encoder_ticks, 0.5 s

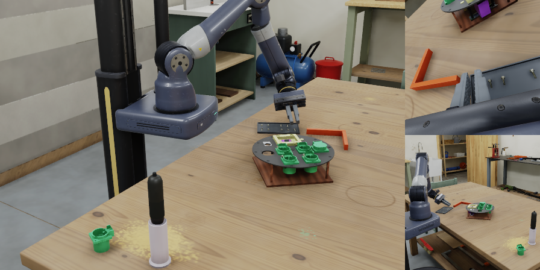R joints -46 61 90 -60 72 -19, 457 142 40, 40 -77 -50, -92 -38 -14, 10. Torso joints 467. Base. Camera 808 -1482 652, -37 85 -38, 92 39 -2
1529,2747,3074,1368,2864,1836,10,467,0,0,2048

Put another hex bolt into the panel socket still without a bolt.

1528,2761,3069,1367,2860,1844,10,467,0,0,2048
